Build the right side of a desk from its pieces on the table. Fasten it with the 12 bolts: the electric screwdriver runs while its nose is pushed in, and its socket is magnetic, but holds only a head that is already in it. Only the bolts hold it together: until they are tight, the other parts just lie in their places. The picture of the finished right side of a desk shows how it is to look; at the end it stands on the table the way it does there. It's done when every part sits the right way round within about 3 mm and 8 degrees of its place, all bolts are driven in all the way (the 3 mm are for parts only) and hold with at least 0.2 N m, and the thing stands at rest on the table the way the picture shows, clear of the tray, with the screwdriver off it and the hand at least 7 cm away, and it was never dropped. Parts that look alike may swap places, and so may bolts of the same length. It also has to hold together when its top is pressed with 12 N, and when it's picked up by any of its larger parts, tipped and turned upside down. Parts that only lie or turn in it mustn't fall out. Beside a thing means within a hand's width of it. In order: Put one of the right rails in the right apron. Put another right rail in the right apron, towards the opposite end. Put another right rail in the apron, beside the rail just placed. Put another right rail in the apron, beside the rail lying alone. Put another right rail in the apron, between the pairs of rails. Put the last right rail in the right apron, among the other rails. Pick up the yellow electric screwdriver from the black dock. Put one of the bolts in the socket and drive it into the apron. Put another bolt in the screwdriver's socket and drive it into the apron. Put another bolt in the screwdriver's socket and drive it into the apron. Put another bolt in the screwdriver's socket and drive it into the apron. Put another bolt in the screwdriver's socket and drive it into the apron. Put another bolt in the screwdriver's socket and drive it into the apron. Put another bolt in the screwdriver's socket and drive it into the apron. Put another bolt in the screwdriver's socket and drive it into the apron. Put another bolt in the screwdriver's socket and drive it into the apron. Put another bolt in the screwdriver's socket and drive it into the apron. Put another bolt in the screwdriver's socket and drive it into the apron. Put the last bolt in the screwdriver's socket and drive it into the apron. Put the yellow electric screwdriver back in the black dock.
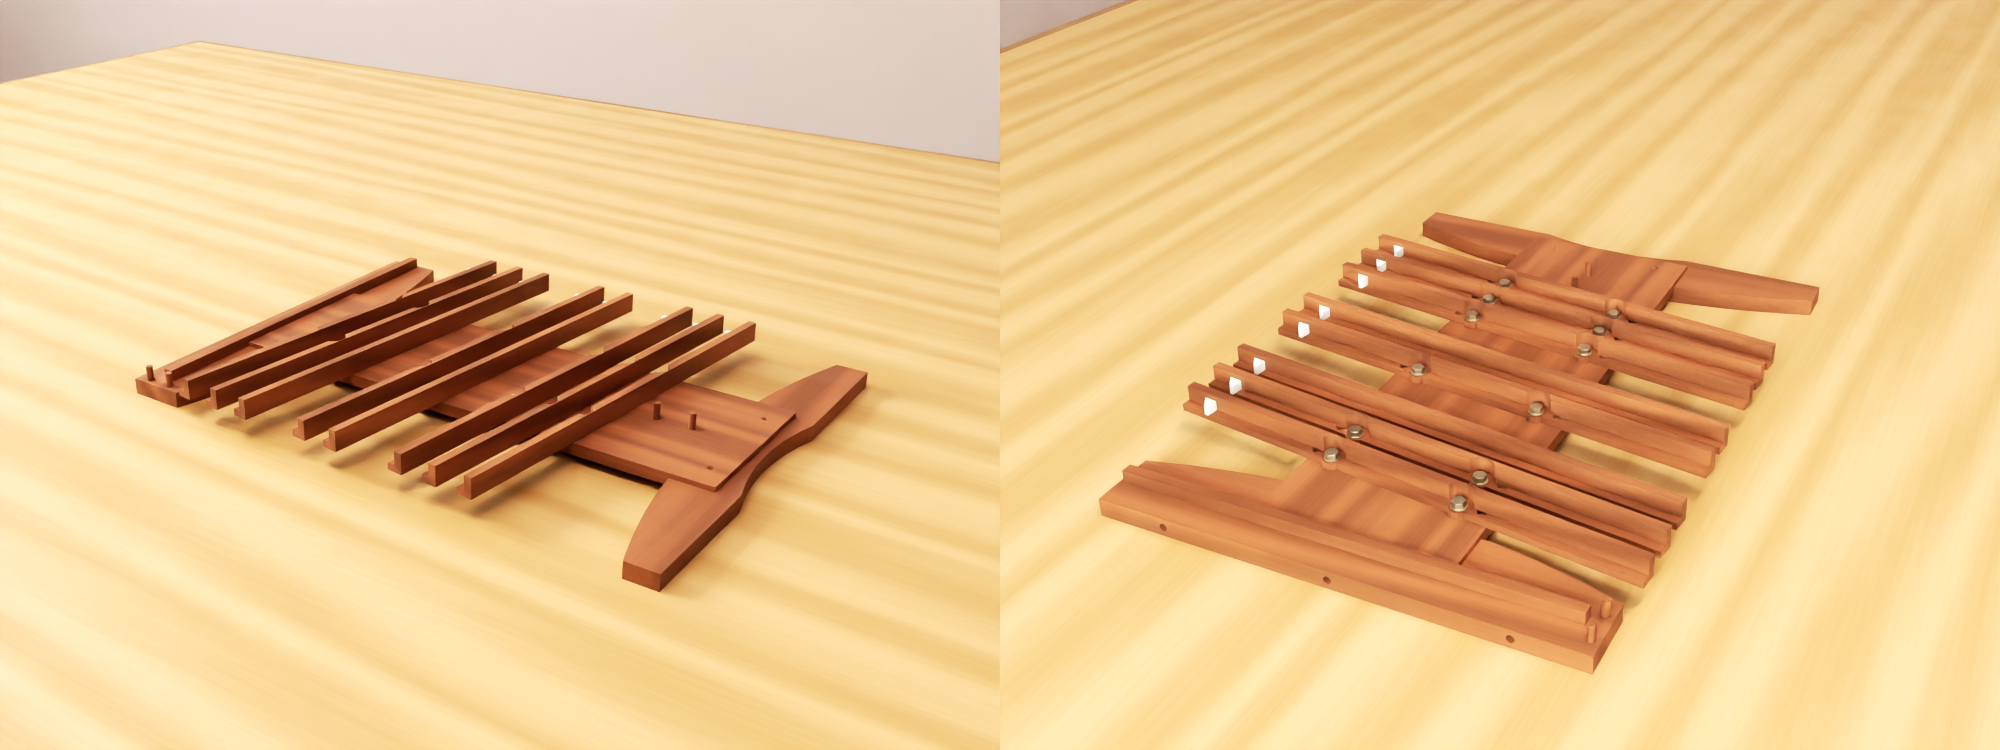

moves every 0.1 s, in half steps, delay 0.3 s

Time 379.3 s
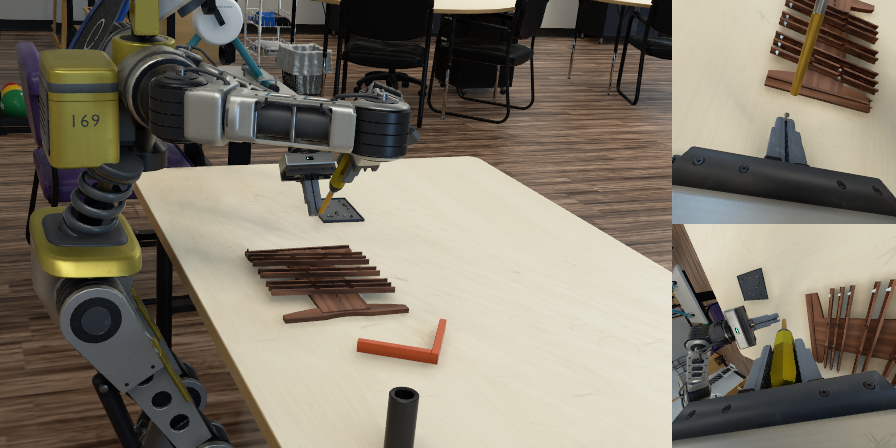C520 R514634689476577560528564429031e522585585 L501668721522580444407500463002e422606771

hold
hold
hold
R500498500
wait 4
L501500498
L502502494
L504502486
L504502480
L504500480
L505496483
L506492485
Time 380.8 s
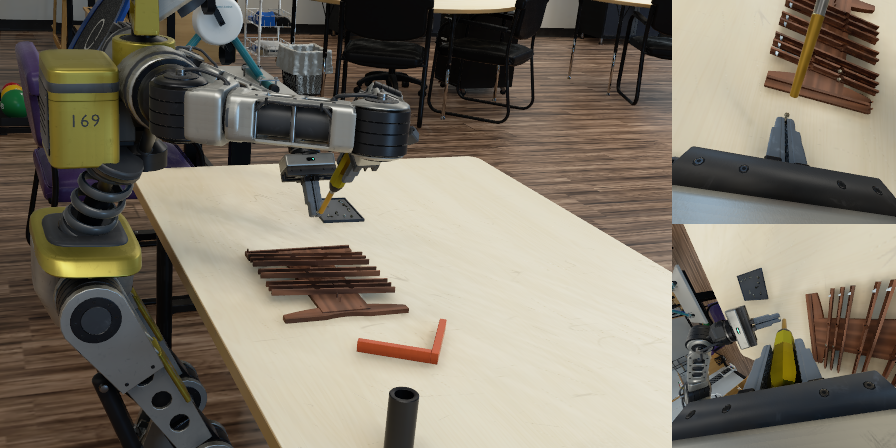C520 R514634689476577560528564429031e522585585 L501668719522580444407500463001e422606771

L507488490
L504486491
L503488493
L504488491
L505486489
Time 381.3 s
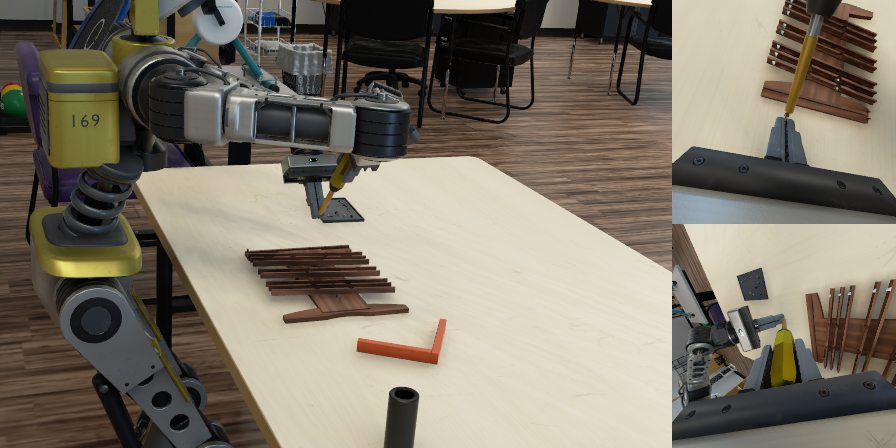C520 R514634689476577560528564429031e522585585 L503667715522580444407500463001e425606770

L504486486
L504486486
L505486489
hold
L504492495
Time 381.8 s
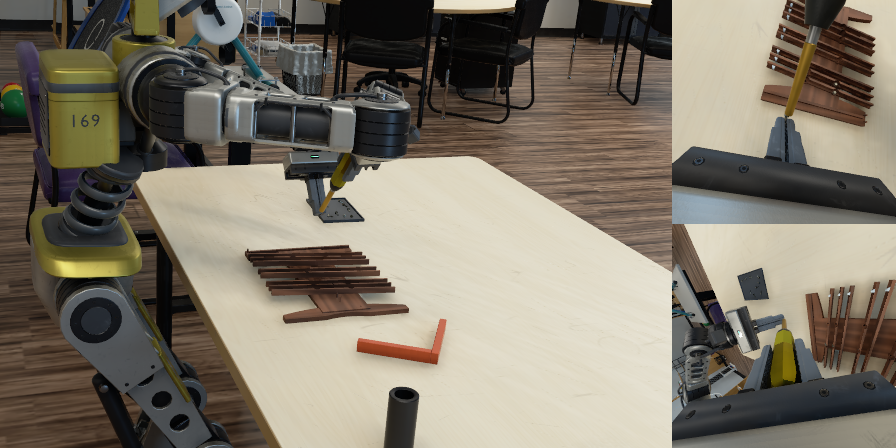C520 R514633689476577560528564429031e521585585 L503665714522581445407499463001e426606770

L502496496
L501498498
L500500500
hold
L503494497
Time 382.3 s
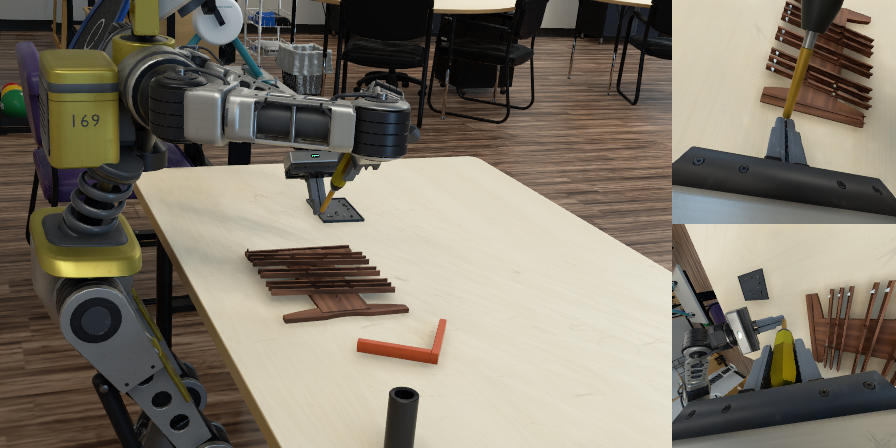C520 R514633689476577560528564429031e521585585 L503665713522581445407499463001e426605770

L504492495
L503488493
L503488493
hold
hold
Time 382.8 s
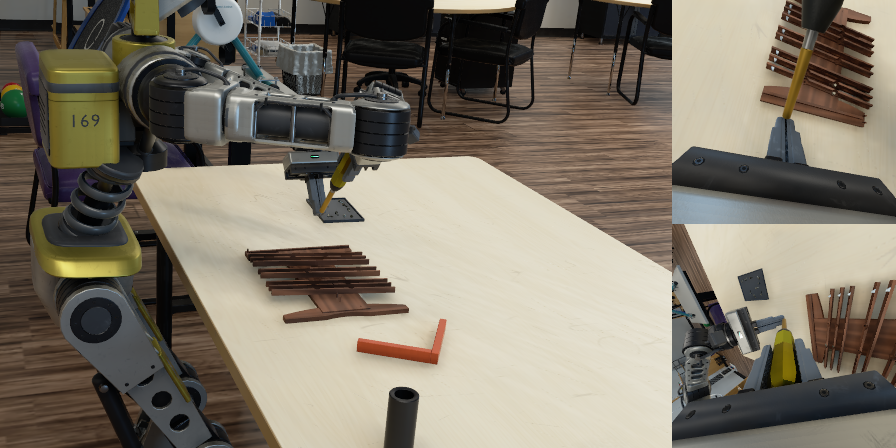C520 R514633689476576560528564429031e521585585 L503665714522580445407499463001e426606770

L503494497
L503498499
L500500500
L500500500
L499502502
